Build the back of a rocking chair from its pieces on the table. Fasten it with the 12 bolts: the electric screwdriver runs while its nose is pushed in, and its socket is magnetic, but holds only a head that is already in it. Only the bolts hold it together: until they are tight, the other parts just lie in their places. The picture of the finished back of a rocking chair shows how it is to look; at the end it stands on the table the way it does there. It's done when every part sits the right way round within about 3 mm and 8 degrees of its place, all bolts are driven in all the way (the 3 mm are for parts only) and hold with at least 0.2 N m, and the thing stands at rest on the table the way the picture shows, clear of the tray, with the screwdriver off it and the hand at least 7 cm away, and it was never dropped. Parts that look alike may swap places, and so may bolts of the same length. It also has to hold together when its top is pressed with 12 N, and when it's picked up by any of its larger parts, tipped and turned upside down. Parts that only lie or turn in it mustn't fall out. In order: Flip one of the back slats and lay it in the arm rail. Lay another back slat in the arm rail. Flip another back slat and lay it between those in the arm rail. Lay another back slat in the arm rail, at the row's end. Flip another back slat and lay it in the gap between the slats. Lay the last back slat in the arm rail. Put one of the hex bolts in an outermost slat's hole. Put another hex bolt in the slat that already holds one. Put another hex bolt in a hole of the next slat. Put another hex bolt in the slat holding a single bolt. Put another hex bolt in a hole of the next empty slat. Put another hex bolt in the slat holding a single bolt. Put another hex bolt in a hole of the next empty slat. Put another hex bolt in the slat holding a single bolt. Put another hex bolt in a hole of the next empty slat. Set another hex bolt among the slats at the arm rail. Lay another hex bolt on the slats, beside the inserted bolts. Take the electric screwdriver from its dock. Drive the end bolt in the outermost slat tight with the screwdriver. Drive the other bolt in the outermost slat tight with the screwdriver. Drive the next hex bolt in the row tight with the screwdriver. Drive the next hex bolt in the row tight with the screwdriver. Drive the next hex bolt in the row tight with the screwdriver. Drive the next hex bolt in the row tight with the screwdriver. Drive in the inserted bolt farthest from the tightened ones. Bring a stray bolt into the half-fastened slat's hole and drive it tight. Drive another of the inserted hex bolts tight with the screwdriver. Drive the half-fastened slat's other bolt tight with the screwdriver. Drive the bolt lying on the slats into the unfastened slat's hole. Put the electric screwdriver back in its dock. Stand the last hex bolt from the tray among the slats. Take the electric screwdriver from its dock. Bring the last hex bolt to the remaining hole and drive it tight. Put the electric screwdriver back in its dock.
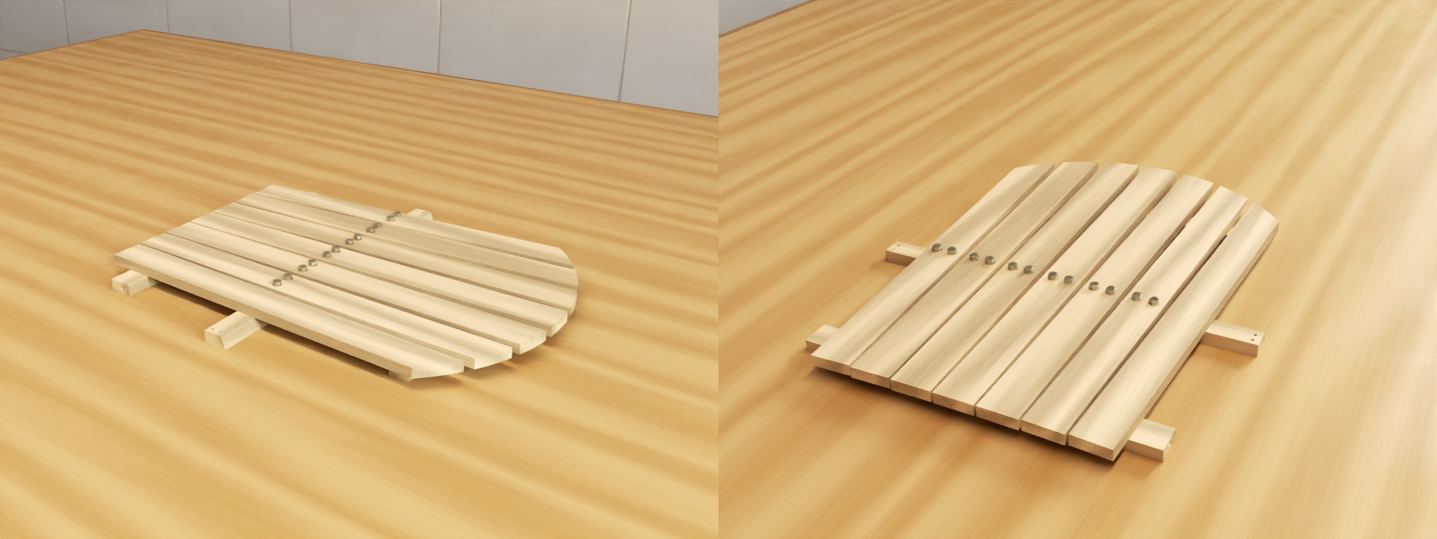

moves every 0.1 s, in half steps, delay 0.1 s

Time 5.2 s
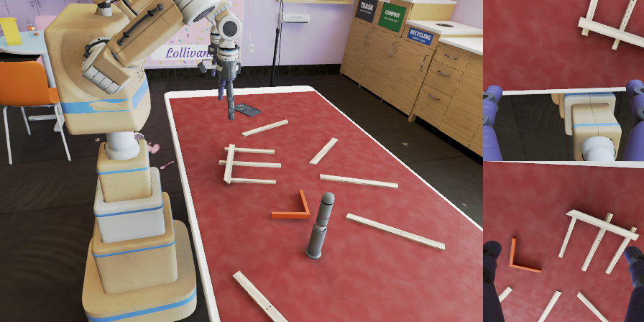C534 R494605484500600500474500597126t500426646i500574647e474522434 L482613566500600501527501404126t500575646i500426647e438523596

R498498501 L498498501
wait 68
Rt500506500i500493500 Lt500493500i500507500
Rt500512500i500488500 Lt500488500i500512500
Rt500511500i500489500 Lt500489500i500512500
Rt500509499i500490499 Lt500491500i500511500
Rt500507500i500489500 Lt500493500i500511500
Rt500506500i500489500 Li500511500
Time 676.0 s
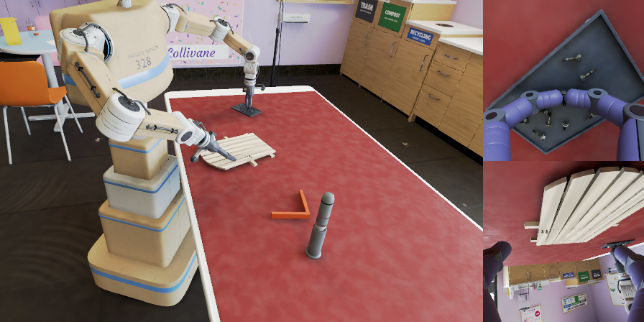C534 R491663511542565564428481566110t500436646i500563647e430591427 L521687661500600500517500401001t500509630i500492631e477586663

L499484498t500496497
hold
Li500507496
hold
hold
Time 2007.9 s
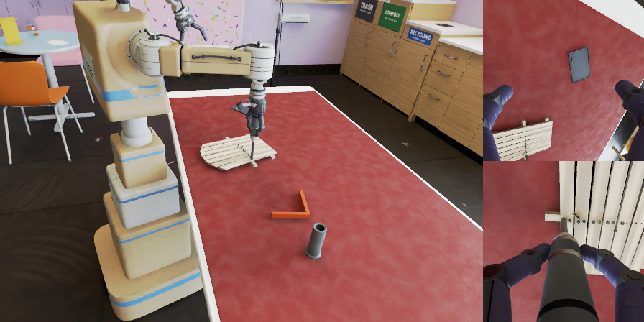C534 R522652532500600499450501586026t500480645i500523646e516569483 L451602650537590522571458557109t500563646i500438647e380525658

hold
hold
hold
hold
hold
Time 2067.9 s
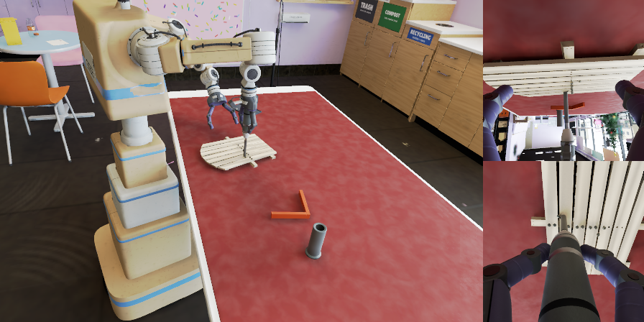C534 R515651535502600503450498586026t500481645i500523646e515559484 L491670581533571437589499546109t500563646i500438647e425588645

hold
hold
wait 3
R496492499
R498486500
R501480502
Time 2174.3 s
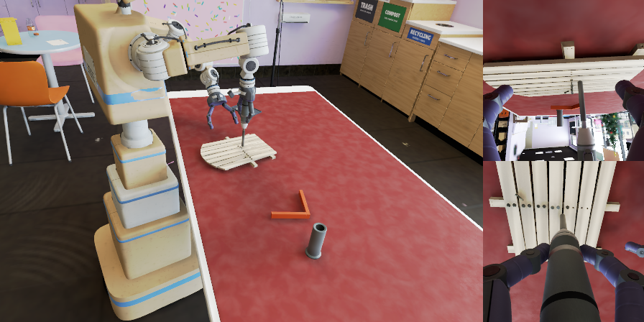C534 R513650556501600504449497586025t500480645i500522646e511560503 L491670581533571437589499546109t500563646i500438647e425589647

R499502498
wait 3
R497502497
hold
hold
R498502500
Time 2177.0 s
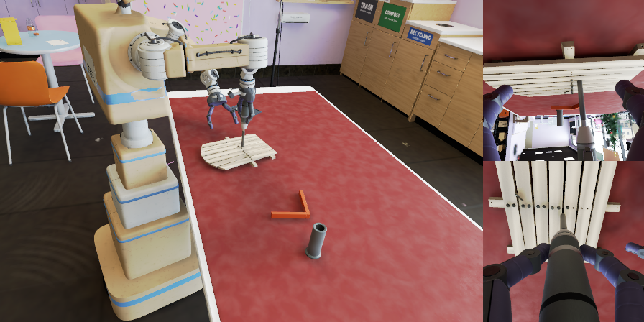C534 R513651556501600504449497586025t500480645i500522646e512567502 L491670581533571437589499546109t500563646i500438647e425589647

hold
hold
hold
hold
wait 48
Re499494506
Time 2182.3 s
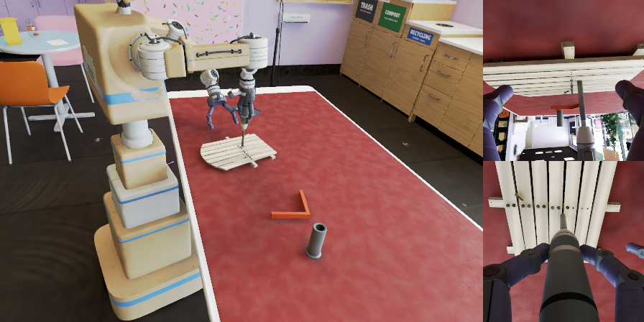C534 R513651556501600504449497586025t500480645i500522646e512567502 L491670581533571437589499546109t500563646i500438647e425589647

R498498500 Le500502498
R498496500e497488505
R497494497
R498490500e497482505
R498492500t500526488
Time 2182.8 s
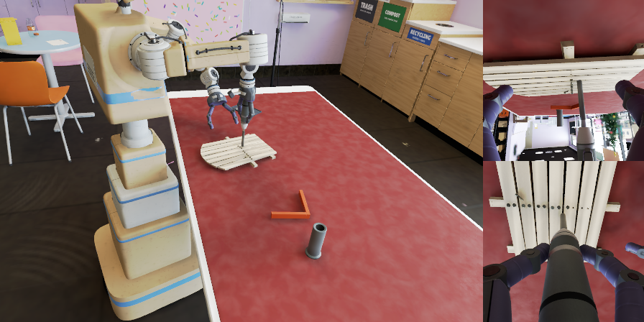C534 R513650556501600504449497586026t500480645i500522646e512565502 L491670581533570437589499546109t500563646i500438647e425589647

R499490498e497484505
R496488499
R496488499
hold
hold
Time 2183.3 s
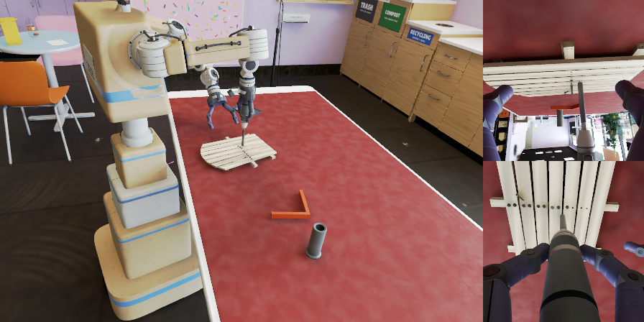C534 R513649556501600504449497586026t500480645i500522646e511562503 L491670581533571437589499546109t500563646i500438647e425588646

hold
hold
hold
hold
hold
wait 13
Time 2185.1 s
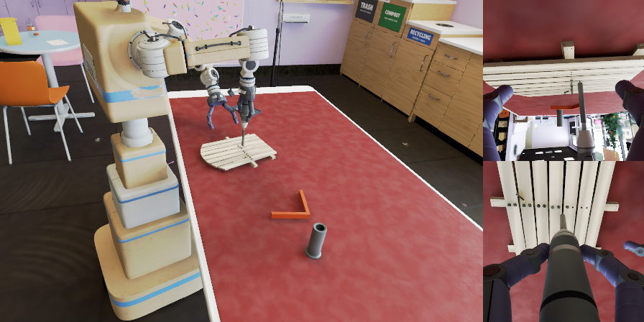C534 R513649556501600504449497586026t500480645i500522646e511562503 L491670581533571437589499546109t500563646i500438647e425588646

hold
hold
hold
hold
hold
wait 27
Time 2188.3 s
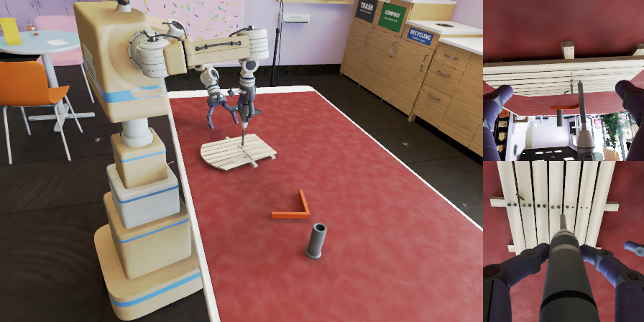C534 R513649556501600504449497586026t500480645i500522646e511562503 L491670581533571437589499546109t500563646i500438647e425588646

R498494500
R498490500
R499488498e497486505
R497490497
R496490499e495484505
R497490497
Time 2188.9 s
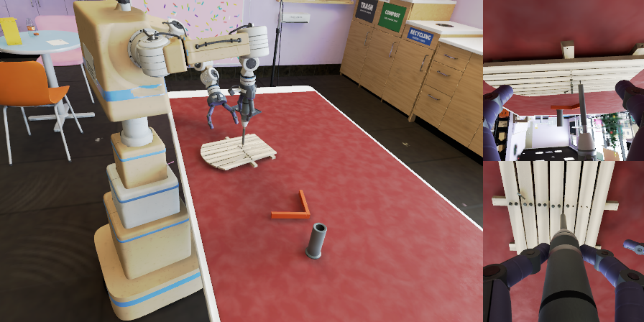C534 R513648556501600504449497586026t500480645i500522646e511560503 L491670581533571437589499546109t500563646i500438647e425588646

R496484499e495484505
R496482499
R487488501e496488509
R474492506
R469496509
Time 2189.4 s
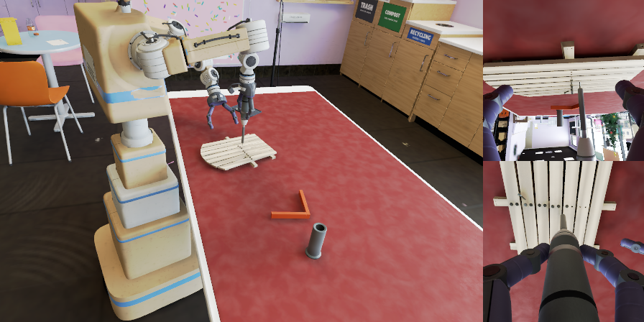C534 R513646556501600504450497586026t500480645i500522646e510556503 L491670581533571437589499546109t500563646i500438647e425589646

R473498508500500498500
R482498506
R487498503
hold
hold
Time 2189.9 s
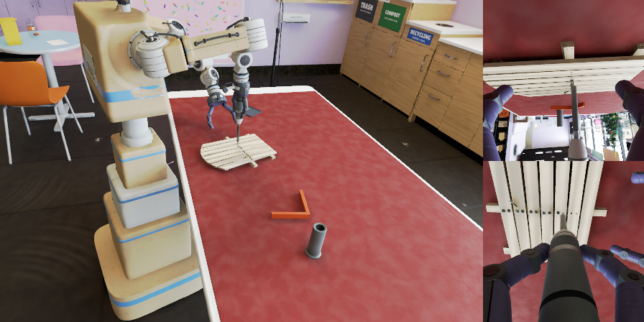C534 R507646558502600504449497586026t500480645i500522646e509556505 L491670581533571437589499546109t500563646i500438647e425588646

hold
hold
hold
hold
hold
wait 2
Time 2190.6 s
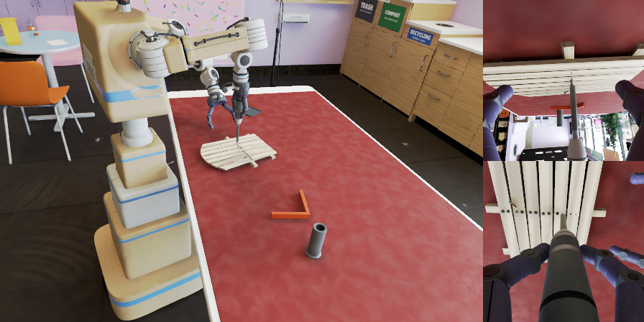C534 R507646558502600504449497586026t500480645i500522646e509556505 L491670581533571437589499546109t500563646i500438647e425588646

hold
hold
hold
hold
hold
hold
hold
hold
Ri500462481
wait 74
R497498497
hold
hold
hold
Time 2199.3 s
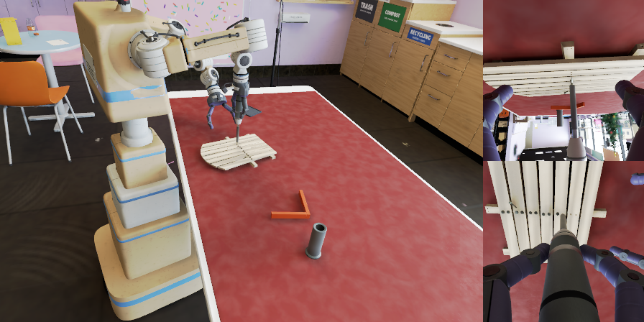C534 R507646558502600504449497586026t500480645i500522646e510556505 L491670581533571437589499546109t500563646i500438647e425588646

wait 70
R497496497
R497498497
R496500499
hold
R498498500
hold
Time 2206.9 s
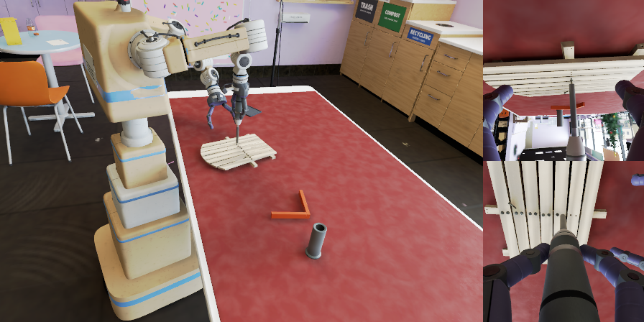C534 R507647558502600504449497586026t500480645i500522646e510557505 L491670581533571437589499546109t500563646i500438647e425588646

R498498500
R496498499
R497500497
hold
R499498498
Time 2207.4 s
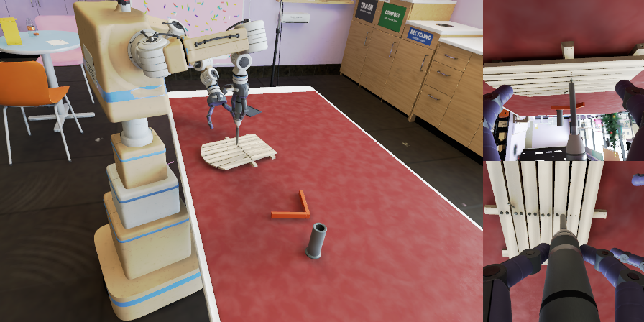C534 R507648558502600504449497586026t500480645i500522646e510557505 L491670581533571437589499546109t500563646i500438647e425588646

hold
hold
hold
hold
hold
hold
hold
hold
hold
Ri500463481
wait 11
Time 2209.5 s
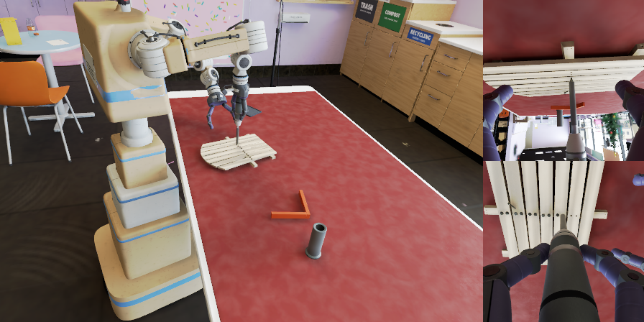C534 R507648558502600504449497586026t500480645i500522646e510557505 L491670581533571437589499546109t500563646i500438647e425588646

hold
hold
hold
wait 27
R498502500
R498508500
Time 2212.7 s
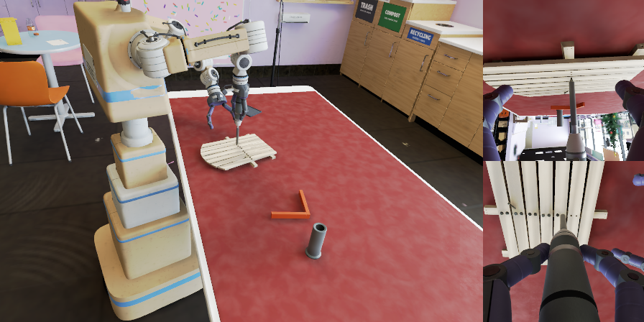C534 R507648558502600504449497586026t500480645i500522646e510557505 L491670581533571437589499546109t500563646i500438647e425588646

R497510497
R497512497
hold
hold
R499506496
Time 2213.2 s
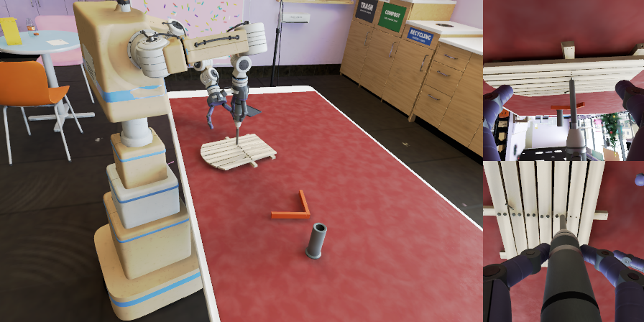C534 R506650558502600505449497586025t500480645i500522646e510559506 L491670581533571437589499546109t500563646i500438647e425588646

R499508496
hold
R497508497
hold
R499510496
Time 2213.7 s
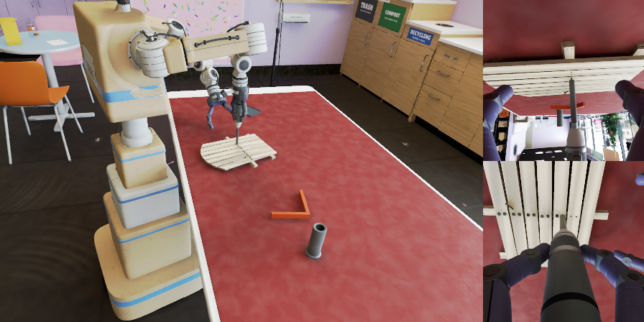C534 R507650558502600505449497586025t500481645i500522646e510559506 L491670581533571437589499546109t500563646i500438647e425588646

R499510496
hold
hold
hold
hold
